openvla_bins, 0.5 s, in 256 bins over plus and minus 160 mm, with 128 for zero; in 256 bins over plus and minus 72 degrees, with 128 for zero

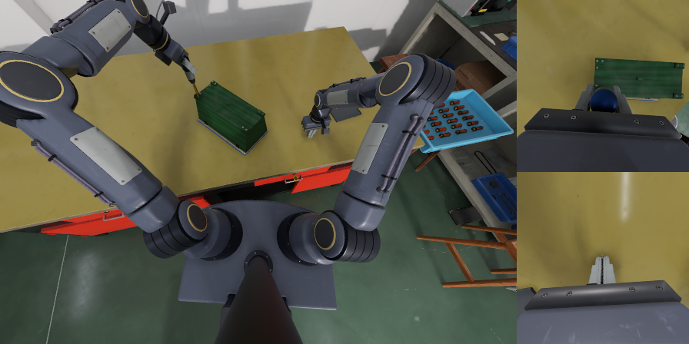R 247 -178 831, 0 39 92, -98 20 -9, 2. L -253 -385 633, 28 4 96, 75 61 -25, 35. Base. Camera 1469, 0 -39 -92

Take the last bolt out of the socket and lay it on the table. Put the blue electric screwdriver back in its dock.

128 128 129 128 128 128 39 128 128 128 128 128 128 0 128 128 128
